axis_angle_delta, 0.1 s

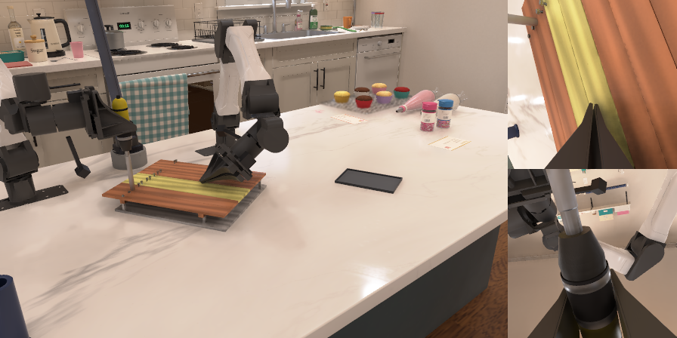R 272 -86 949, 18 98 3, -98 18 -1, 32. L 353 45 814, -20 -76 -62, 16 60 -79, 2. Camera 1176 -420 1209, -75 55 -37, 60 80 -3

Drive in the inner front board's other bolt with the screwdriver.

right position: 0.0 0.0 0.4; rotation: 0.07 -1.00 0.01 0.8; gripper: 2.2
left position: 0.0 0.0 0.0; rotation: 0.98 -0.15 -0.15 0.1
